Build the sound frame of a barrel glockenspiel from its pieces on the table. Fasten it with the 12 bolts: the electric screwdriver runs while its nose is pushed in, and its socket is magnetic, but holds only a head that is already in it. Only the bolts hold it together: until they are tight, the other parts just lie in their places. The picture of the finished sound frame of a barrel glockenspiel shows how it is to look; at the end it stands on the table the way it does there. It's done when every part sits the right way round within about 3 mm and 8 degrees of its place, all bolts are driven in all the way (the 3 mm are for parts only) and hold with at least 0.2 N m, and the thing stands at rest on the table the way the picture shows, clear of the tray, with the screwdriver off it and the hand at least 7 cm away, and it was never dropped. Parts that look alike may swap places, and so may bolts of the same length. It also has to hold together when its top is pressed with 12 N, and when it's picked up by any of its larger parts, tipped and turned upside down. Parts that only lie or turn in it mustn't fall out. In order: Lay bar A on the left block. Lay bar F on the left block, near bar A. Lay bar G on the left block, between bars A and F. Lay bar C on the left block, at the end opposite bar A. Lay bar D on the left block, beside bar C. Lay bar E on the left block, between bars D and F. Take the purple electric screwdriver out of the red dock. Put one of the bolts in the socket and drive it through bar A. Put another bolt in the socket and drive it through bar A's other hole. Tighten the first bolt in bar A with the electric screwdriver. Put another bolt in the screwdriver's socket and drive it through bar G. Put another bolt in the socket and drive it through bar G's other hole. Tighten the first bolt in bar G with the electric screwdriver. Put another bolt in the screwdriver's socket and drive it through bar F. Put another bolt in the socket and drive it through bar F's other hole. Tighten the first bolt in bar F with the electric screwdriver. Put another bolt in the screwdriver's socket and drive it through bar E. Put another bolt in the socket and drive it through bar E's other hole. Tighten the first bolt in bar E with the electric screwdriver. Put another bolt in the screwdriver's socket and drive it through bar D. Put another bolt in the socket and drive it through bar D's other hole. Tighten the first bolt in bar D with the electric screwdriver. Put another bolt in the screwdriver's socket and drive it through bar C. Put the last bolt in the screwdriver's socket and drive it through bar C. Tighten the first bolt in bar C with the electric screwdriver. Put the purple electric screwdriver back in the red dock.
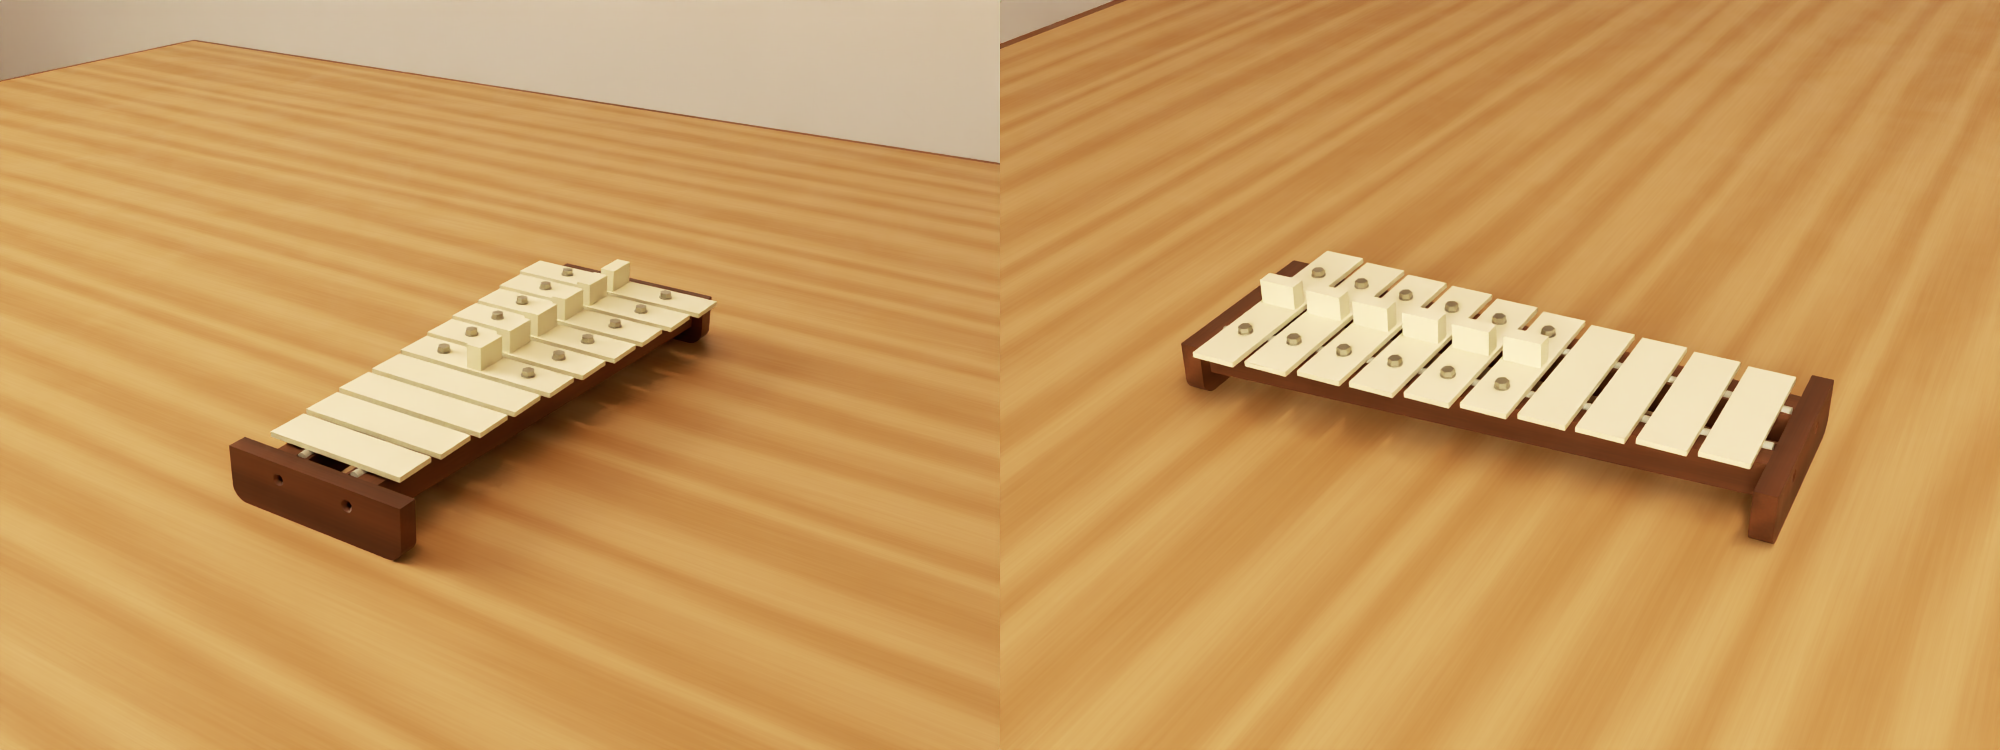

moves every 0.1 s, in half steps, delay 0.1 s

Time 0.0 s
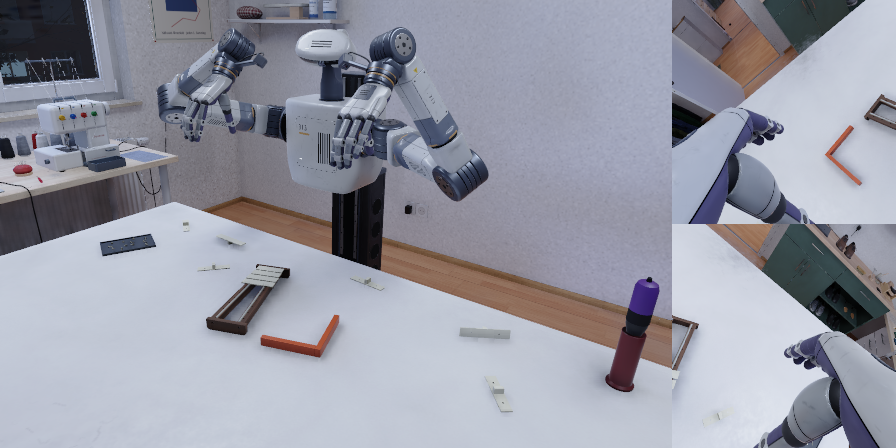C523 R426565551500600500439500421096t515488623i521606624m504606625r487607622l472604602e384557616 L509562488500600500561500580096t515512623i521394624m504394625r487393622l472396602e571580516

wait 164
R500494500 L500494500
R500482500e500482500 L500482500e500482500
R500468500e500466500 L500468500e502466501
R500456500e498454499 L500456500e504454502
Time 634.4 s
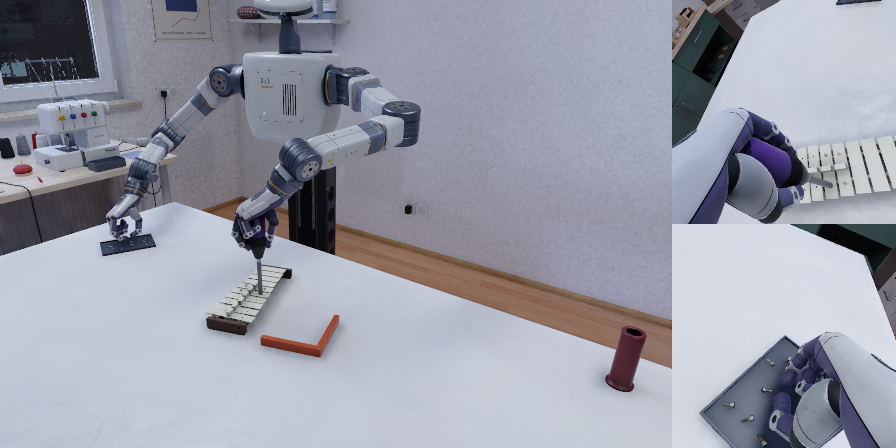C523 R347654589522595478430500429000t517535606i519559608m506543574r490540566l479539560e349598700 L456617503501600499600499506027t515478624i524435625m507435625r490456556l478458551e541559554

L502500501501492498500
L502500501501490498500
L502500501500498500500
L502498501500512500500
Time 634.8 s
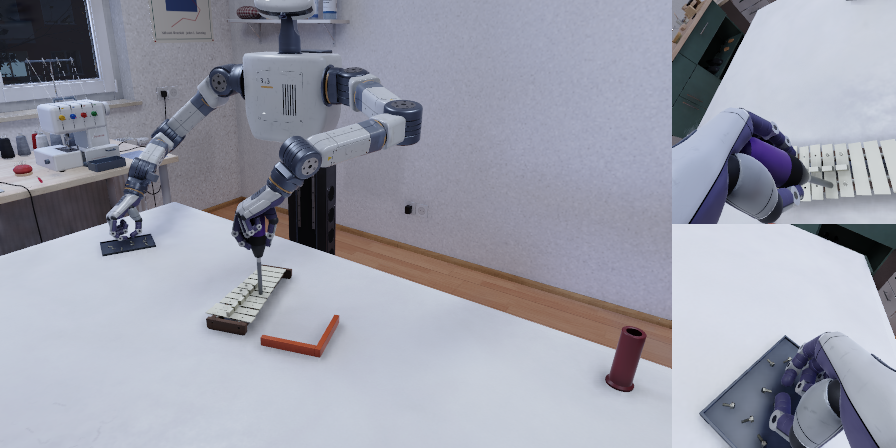C523 R347654589522595478430500429000t517535606i519559608m506543574r490540566l479539560e349598700 L456617503501600499599499511027t515477624i524435625m507435625r490456556l478458551e543558554

L500498500500510500500m499514494
L498498499500494500500
L499496502500494500500
L499496502500510500500
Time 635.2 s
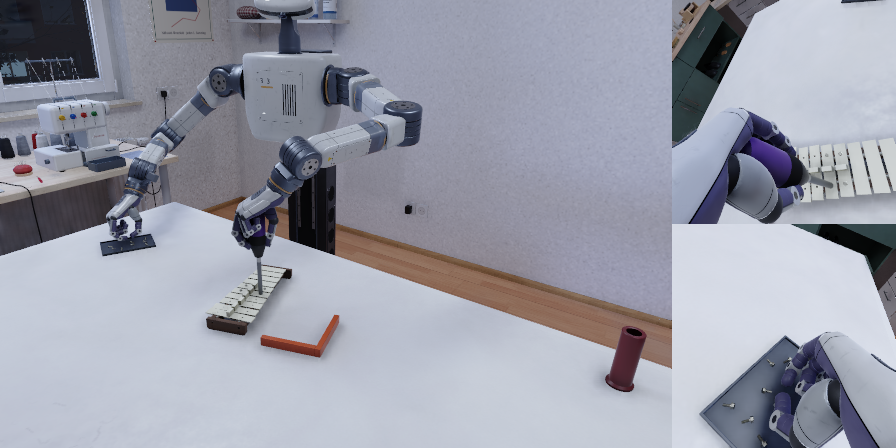C523 R347654588522595478430500429000t517535606i519559608m506543574r490540566l479539560e349598700 L456617503501600499600499509027t515477624i524435625m507435625r490456556l478458551e542559554

L500496500500508500500
L500494500500490500500
L499494502500492500500
L499494502500510500500
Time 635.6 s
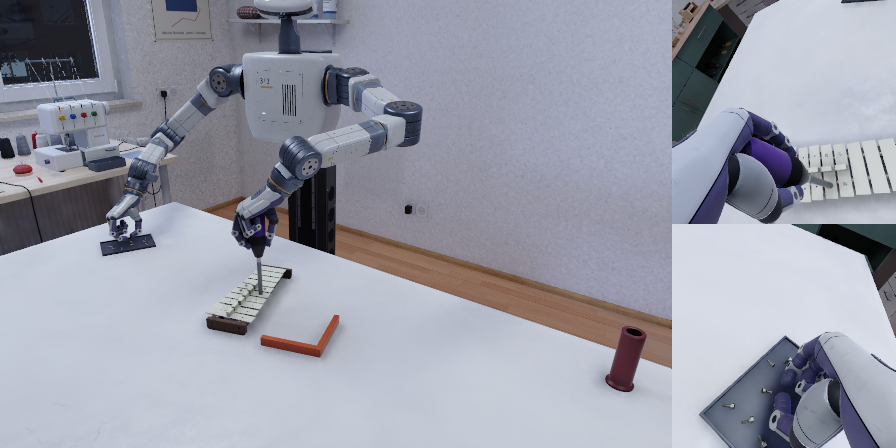C523 R347654588522595478430500429000t517535606i519559608m506543574r490540566l479539560e349598700 L456616503501600499600499509027t514477624i524435625m507435625r490456556l478458551e542559554

L499492502500510500500t502465487
L500492500500494500500e503488499
L500492500500490500500
L500492500500502500500
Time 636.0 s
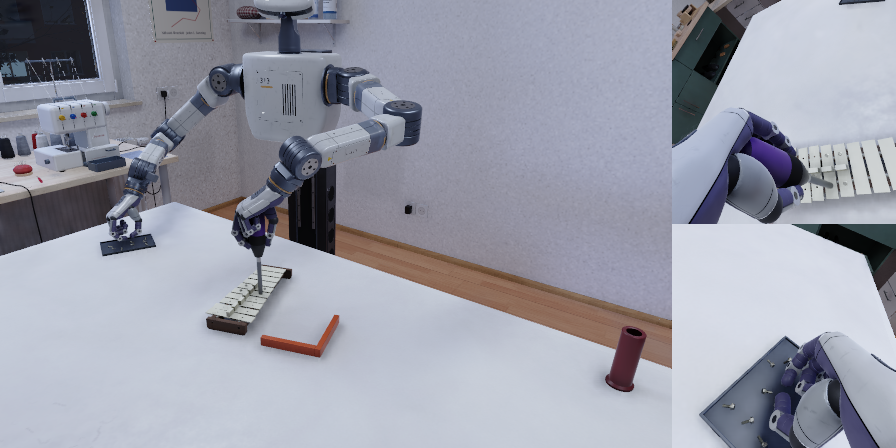C523 R347654588522595478430500429000t517535606i519559608m506543574r490540566l479539560e349598700 L456616503501600499600499509027t514477624i524435625m507435625r490456556l478458551e542558554

L501496503
L500498500500504500500
L500498500
hold
